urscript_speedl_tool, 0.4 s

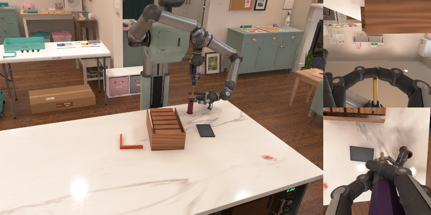R 246 633 1658, 2 100 -5, -27 5 96, 23, tips 0 -10 144, 23 -9 141, 0 31 146, -23 -9 141. L 270 807 1675, -92 5 -39, 39 -7 -92, 0, tips 0 8 129, 23 -87 140, 0 -5 131, -23 -87 140. Base. Camera 1729, 2 46 89, 100 -5 0

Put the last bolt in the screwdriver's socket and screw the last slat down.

speedl(in_tool([0.000, 0.000, 0.000, 0.00, 0.00, 0.00]), a=5) # right
rq_move(238) # right
set_thumb([0.000, 0.000, 0.000]) # right
set_index([0.000, 0.000, 0.000]) # right
set_middle([0.000, 0.000, 0.000]) # right
set_ring([0.000, 0.000, 0.000]) # right
speedl(in_tool([0.002, -0.009, 0.063, -0.02, -0.10, -0.14]), a=5) # left
rq_move(255) # left
set_thumb([0.000, 0.000, 0.000]) # left
set_index([0.000, -0.003, 0.000]) # left
set_middle([0.000, 0.000, 0.000]) # left
set_ring([0.000, 0.000, 0.000]) # left
set_base([0.000, 0.000, 0.000])
